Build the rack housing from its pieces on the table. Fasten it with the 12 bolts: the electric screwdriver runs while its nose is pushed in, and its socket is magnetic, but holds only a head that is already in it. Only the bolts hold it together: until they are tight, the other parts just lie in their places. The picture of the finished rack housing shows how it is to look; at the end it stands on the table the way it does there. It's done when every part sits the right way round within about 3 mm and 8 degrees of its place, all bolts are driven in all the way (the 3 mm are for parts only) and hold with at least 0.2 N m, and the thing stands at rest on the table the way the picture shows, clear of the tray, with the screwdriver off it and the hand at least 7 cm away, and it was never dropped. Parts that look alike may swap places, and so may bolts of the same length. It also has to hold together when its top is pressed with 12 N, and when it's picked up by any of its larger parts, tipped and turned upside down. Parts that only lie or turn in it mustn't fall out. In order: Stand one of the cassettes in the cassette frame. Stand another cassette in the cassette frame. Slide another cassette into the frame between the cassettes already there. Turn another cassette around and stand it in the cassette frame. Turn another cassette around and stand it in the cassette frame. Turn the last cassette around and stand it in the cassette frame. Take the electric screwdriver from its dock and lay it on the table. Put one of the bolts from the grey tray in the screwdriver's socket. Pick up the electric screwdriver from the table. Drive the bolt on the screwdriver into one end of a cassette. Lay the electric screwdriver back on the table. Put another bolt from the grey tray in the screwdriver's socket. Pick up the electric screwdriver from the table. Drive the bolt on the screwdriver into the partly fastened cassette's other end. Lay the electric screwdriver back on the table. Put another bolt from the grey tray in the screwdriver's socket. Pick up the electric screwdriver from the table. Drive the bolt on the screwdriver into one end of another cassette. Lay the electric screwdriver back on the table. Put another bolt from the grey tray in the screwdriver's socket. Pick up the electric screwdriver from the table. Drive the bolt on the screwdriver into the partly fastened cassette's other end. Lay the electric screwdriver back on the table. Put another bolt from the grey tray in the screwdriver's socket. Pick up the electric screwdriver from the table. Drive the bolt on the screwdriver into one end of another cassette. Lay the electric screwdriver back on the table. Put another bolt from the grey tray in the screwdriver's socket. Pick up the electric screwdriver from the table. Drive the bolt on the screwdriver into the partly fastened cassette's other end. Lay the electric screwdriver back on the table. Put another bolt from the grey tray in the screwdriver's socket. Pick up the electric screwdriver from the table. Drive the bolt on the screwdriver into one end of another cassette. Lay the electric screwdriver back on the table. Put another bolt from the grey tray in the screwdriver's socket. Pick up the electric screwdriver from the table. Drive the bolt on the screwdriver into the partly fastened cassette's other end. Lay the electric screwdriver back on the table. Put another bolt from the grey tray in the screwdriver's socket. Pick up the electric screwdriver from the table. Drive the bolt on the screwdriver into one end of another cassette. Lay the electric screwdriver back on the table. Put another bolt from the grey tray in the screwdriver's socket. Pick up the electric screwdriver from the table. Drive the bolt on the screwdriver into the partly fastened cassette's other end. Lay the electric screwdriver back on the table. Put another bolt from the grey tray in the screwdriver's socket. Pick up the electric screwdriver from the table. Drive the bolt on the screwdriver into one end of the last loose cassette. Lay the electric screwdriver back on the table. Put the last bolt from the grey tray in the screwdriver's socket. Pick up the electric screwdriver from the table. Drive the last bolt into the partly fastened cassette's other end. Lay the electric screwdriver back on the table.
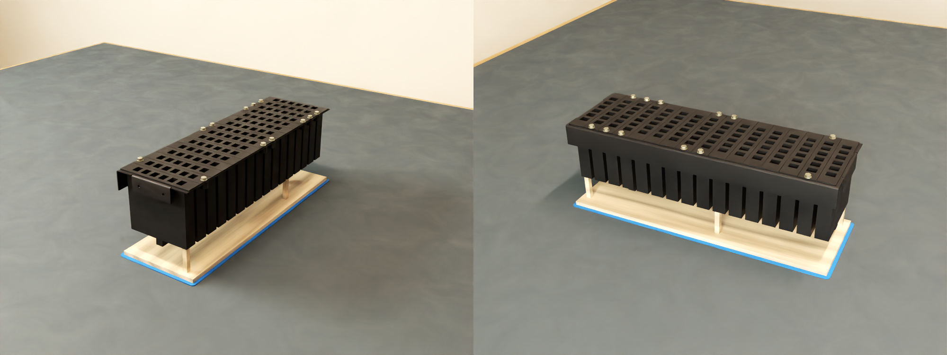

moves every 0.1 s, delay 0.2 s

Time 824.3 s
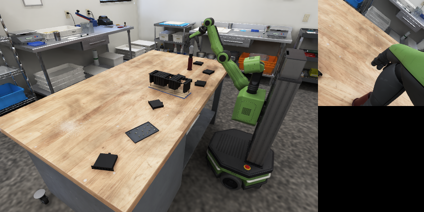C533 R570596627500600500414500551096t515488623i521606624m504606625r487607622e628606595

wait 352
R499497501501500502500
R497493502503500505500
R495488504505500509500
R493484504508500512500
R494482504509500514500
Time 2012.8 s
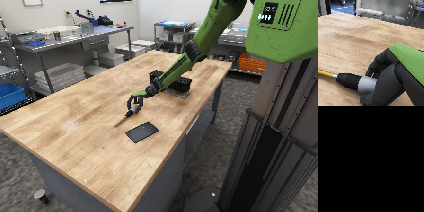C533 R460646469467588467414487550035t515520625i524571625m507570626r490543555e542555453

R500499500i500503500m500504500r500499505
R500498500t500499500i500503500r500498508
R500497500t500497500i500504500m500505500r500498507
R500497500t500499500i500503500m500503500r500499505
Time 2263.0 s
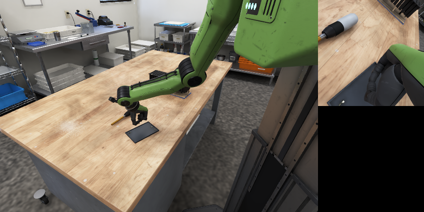C533 R471641429497599487548513587000t518539606i519551608m507545564r490543557e530562406

R483497507499483504500
R484497506500483504500
R483495507500483504500
R483494507501483504500
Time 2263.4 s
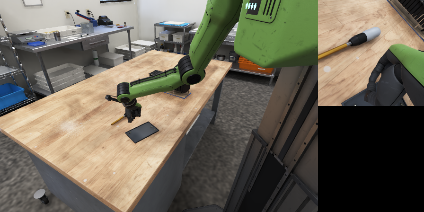C533 R463640432495599484523517596000t518539606i519551608m507545564r490543557e529561409

R483493506501483504500
R483493506502483503500
R483492506503483503500
R484493506503483503500
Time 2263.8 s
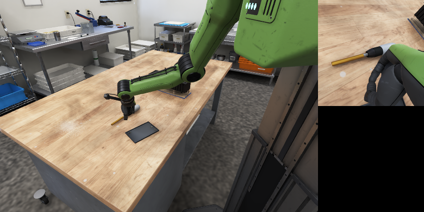C533 R456637435494598484497516599000t518539606i519551608m507545564r490543557e530560412

R486494506503483503500
R487493506504483503500
R487494506504483503500
R486496506505484503500
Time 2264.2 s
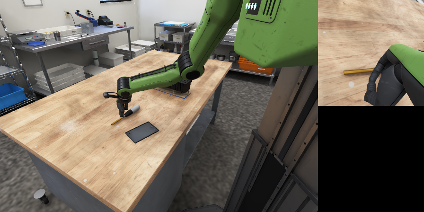C533 R449634438494599486471511595000t518539606i519551608m507545564r490543557e529558414

R485497506505484503500
R485498506505484503500
R487499505505485503500
R489500505505487503500
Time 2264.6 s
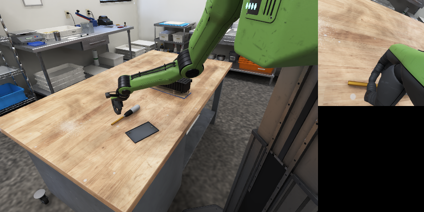C533 R443632441493599492448503585000t518539606i519551608m507545564r490543557e529557416

R492501504504491502500
R495501502502494501500
hold
R499500500501499500500
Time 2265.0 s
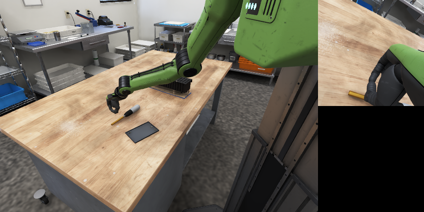C533 R438633443491600497433496574000t517539606i519551608m507545564r490543557e527557416

hold
hold
hold
R501502500
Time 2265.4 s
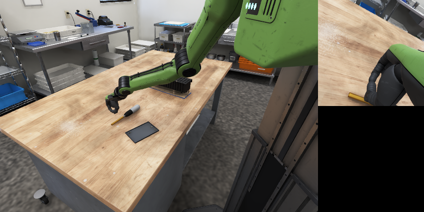C533 R437633443491600498430495572000t517539606i519551608m507545564r490543557e526557416

R501508500e501508500
R500516499e501518501
R500523499e501524501
R500525500e501525500
R500523500e500524500
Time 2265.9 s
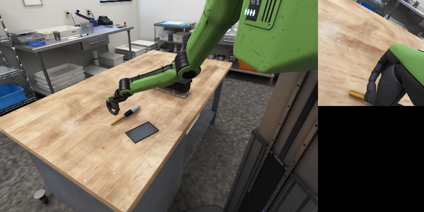C533 R437637443491600498430495572000t517539606i519551608m507545564r490543557e526560416

R499517499e501519501
R500508499
R500502500500500500500
hold
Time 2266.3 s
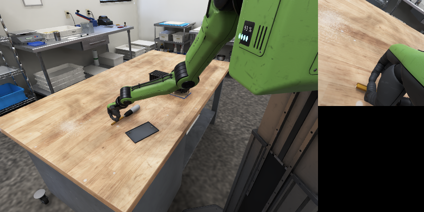C533 R437646443491600498430495572000t517539606i519551608m507545564r490543557e526570416

R500500500
hold
hold
hold
hold
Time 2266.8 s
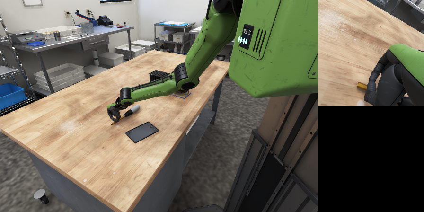C533 R437647443491600498430495572000t517539606i519551608m507545564r490543557e526571416

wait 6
Rt499504498
hold
hold
hold
Ri501497498
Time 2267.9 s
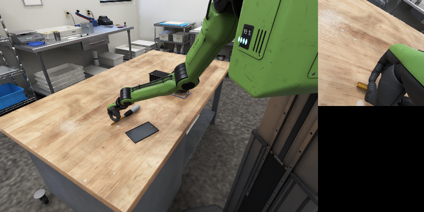C533 R437647443491600498430495572000t517539606i519551608m507545564r490543557e526571416

R500500499
R498500497499501501500t501503498
R496499495498502501500
R495499493497503502500
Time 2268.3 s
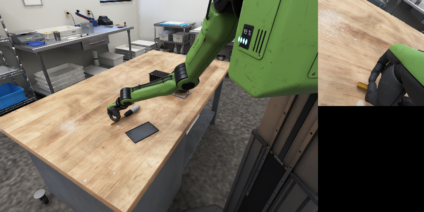C533 R437647443491600498431495572000t516539606i520552608m507545564r490543557e526571416

R493500491496503502500
R493502491497502502500i500497499
R493503492497501501500
R494505493498500501500
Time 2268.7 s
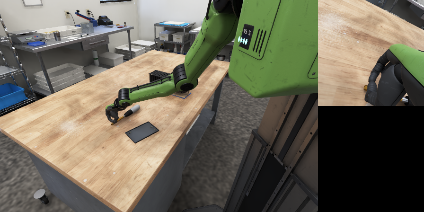C533 R434647439488599494434496575000t517539605i520551607m507545564r490543557e525571414

R496507493499498500500t501504498
R498508495
R499507498500499500500
R500505501
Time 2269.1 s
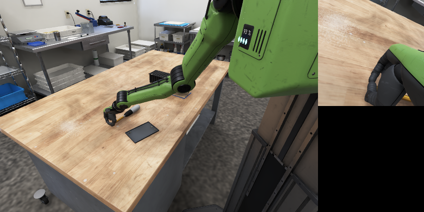C533 R432649436487599492433498574000t517539606i519551608m507545564r490543557e522572412

R501503502
R502502502
R502501502
R501500502
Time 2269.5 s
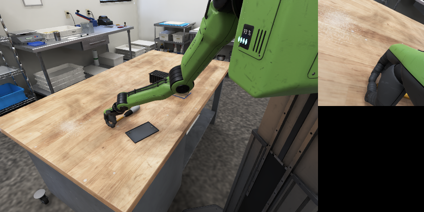C533 R432651437487599491432498574000t517539606i519551608m507545564r490543557e521572410

R501500502i501496498
hold
R501500501
R500500502
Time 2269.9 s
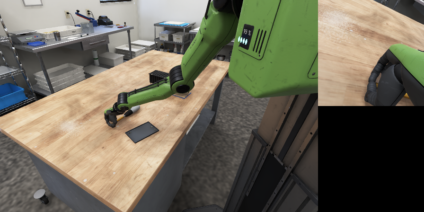C533 R433652437487599492433497574000t517539606i519551608m507545564r490543557e521572411

R500500502501499499500
R500500502i500497498
R500500502
R500499501501500499500
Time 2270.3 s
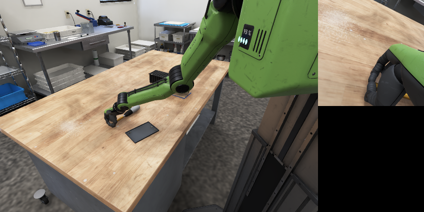C533 R433652438488599492432497573000t517539606i520551608m507545564r490543557e521571411

R501499500501499498500
R502499499501499498500
R502500498501499499500
R502500498501499499500
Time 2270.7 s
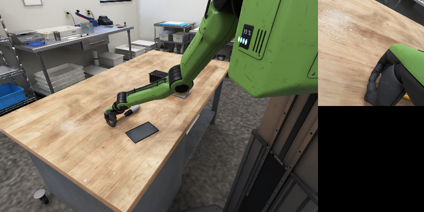C533 R433651438490599493431498573000t517539606i519551608m507545564r490543557e520571411

R502500498
R502500499501499499500
R502501499501498499500
R502501499
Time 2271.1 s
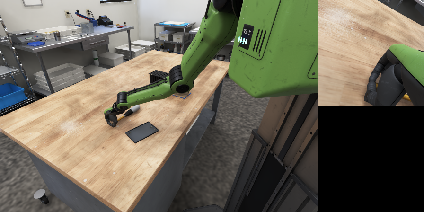C533 R434651438491599494430498572000t517539606i519551608m507545564r490543557e521571411

R503501499
R503501500500499499500
R502501500501499499500
R502501499501498498500
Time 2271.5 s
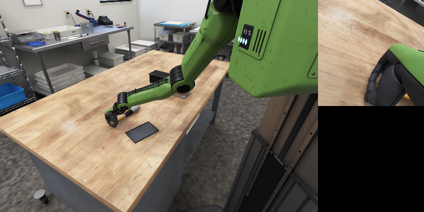C533 R434652437492600495429498570000t517539606i519551608m507545564r490543557e522572411

R501501499501498498500
R500500500501498498500
hold
R499500501501499499500
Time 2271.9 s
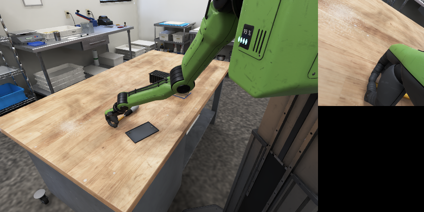C533 R435652437495600496427499569000t517539606i519551608m507545564r490543557e522572411

R499500502
R499499502500501501500
R499499502499502502500
R499500503499502502500
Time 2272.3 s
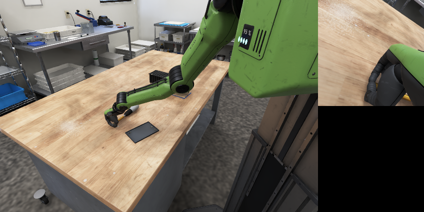C533 R435652438496600497427499568000t517539606i519551608m507545564r490543557e521571411

R499500503499502501500
R499500503499503501500t500504499i501496498
R499500502499503502500
R500500502
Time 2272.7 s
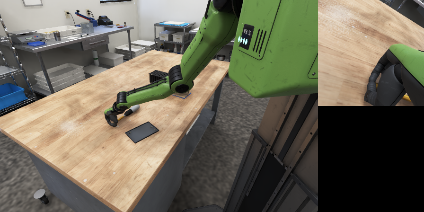C533 R434652439494600496429498570000t517539606i519551608m507545564r490543557e520571411

R501500502t500504498
R501500502
R500501501501499499500
R500500501501498498500
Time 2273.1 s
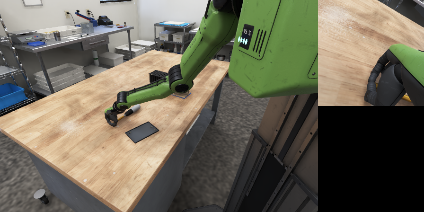C533 R434652440492600495430498572000t517539606i520551608m507545564r490543557e520571411

R502500500501498498500
R502500499
R502500499
R501500498
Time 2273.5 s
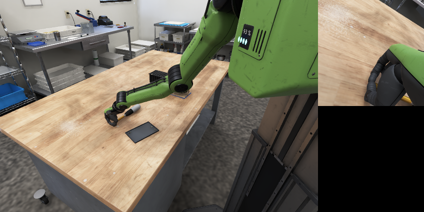C533 R434652440494600497429498570000t517539606i520551608m507545564r490543557e520571411

R499500497499500501500
R497501496
R495500495
hold
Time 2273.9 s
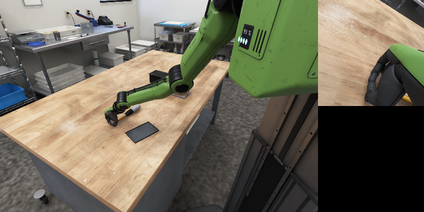C533 R434652439494600496429498570000t517539606i520551608m507545564r490543557e520571411

R499500499500500500500t501504498
hold
hold
hold
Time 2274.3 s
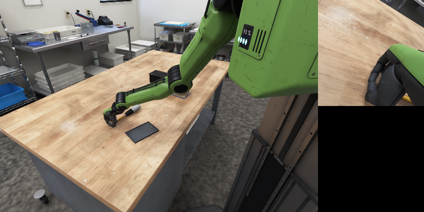C533 R433652438494600496428498570000t517540606i520550608m507545564r490543557e519571410

hold
R500498500t501502499i500498498m500500501r500499501
R500495499500501501500t501498500i499504499m500499505r500498504
R501492501499503501500t501493502i499510500m500500506r500499505
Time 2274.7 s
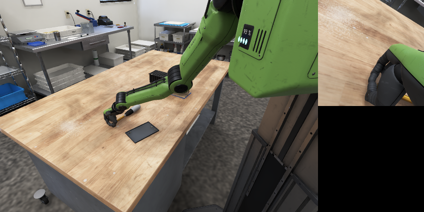C533 R433652438494600496429498570000t517540606i520550608m507545564r490543557e519571410

R503489503499504502500t500491502i498512501m500500504r500499506
R504488504500504502500i499508501m500500502r500499505
R505489505500504501500t500497499m499500502r500499504
R506491507500504501500
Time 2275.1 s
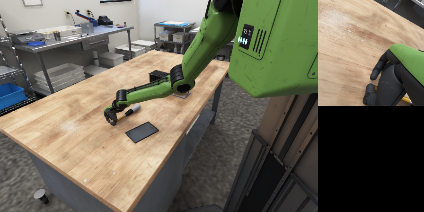C533 R434648439491599495432497573005t517533607i518561608m507544570r490541563e522571412

R508493509500504501500m500500502
R508494509500503501500m500500502
R507494508501503501500
R505495506m500500502
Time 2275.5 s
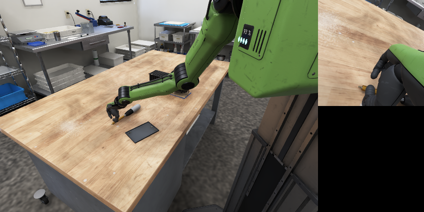C533 R437644442489599496436496577007t517531606i518563608m506544572r490540566e526571416

R503496504
R502498503500501500500
hold
hold
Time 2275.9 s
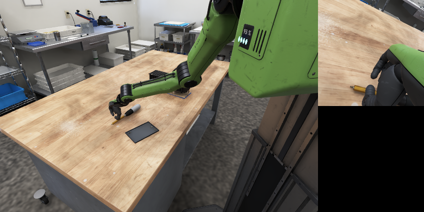C533 R439642445488599497438495578007t517531606i518563608m506544574r490540566e529570418

hold
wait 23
Rt500498504i499504505m500500503
Rt500487513i498516514m499501517
Rt500474518i500530517m498520540
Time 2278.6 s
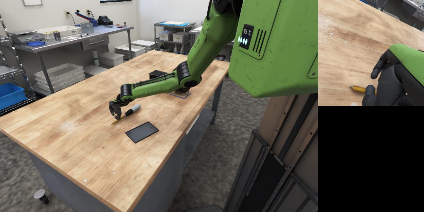C533 R439642445488599497438495579007t517531606i518563608m506544574r490540566e529570419

Rt499464512i505533510m499552545
Rt498471504i506522502m499553530
Rt498483499i506512499m502534510
Rt499493499i503506499m502519501
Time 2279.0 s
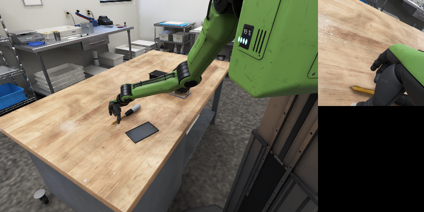C533 R439642445488599497438495579073t517500625i519598626m504577622r490540566e529570419

Rt499497499
hold
Rm500502499
hold
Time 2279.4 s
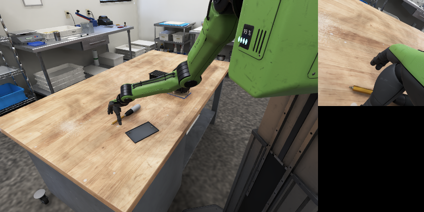C533 R439642445488599497438495579096t515488623i524606624m506605626r490540566e529570419

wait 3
R500499502500500501500t500509501i500493501m500495500
R503494509501500502500t500517501i500485501m500487500
R508488518502500504500t500516501i500486500m500487500
R513483529503500507500t500514500i500489500m500488500
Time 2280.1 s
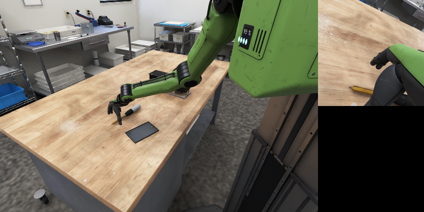C533 R439642445488599497439495579096t515490623i524604625m506605625r490540566e529570419

R517479537504499508500t500507500i500488500m500488500
R519477539503497509500t500507500i500494500m500489500
R519477537502495509500t500505500i500495500m500495500
R520474533500492509500t500501500i500499500m500500501
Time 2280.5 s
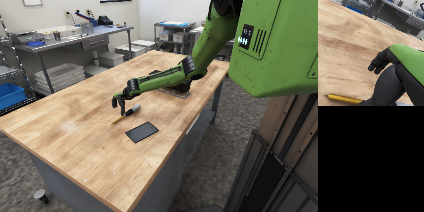C533 R443635457479598502439486578064t515508624i523586625m506588625r490540566e537564429

R521472529497490508500t500505500i500496500m500499500r500500499
R520476522494489505500t501507500i500496500m500496500r500500497
R518483513491488503500i500496500m500496499
R516491503490490501500t500498500i500501500m500499500r500500501
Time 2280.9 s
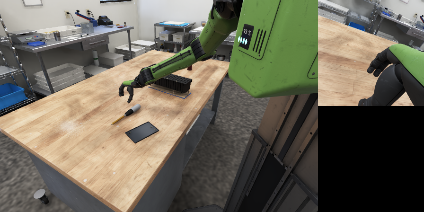C533 R452624471467594499433478571055t515512624i523581625m506583626r490540566e548547445

R514496496491492499500
R511499494493494499500
R508500495495496499500
R505500497
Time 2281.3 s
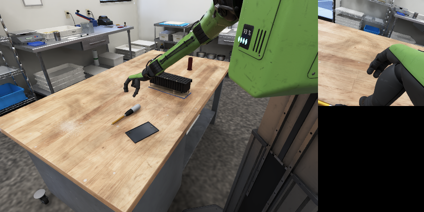C533 R459619473466592481423485563050t515515624i523579625m506580625r490540565e549534452

hold
R500500499500500500500
hold
hold
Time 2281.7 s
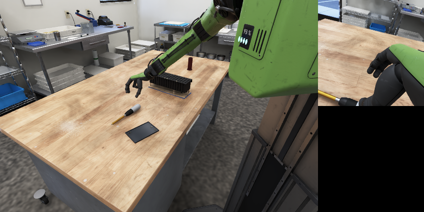C533 R461619471468591475421488560051t515514624i523580625m506580625r490540566e550532453

R500503500
R500510500e500511500
R500519500e500519500
R500525500e500525500
R500527501e499527501
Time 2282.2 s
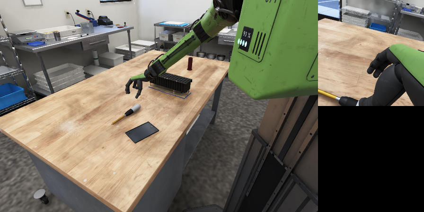C533 R461621471467591475421488560051t515514624i523580625m506580625r490540566e550534453

R499525500e499525501
R499520500e498520502
R499513500
hold
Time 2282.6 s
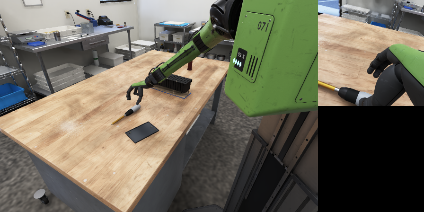C533 R461632471467591476421488561051t515514624i523580625m506580625r490540566e550545452

hold
hold
hold
hold
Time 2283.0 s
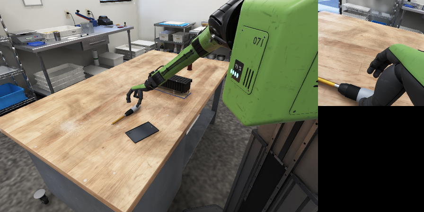C533 R461636471467591475421488560051t515514624i523580625m506580625r490540566e550548453

hold
hold
hold
R500502500500500501500
R500506500500500502500
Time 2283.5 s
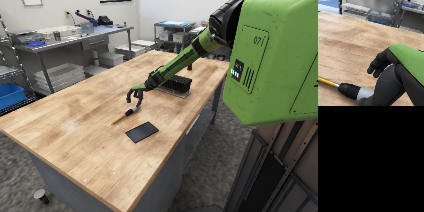C533 R461636471467591475421488560051t515514624i523580625m506580625r490540566e550548453

R501512500501501503500
R501518498501501503500
R501520497501501503500
R500518498502501502500
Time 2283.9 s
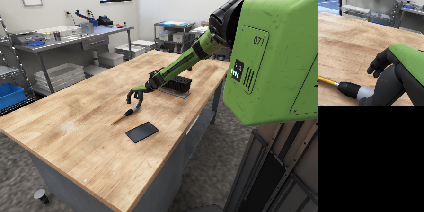C533 R461638471465591476422486561051t515514624i523580625m506580625r490540566e551552451

R500513500501501502500
R500509500
R500506500
R500503499501500500500
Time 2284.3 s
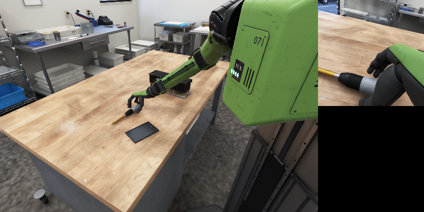C533 R461646471461590478423482562051t515514624i523580625m506580625r490540566e552562445

hold
hold
Rt499498501
Rt499504500i500495500m500495500
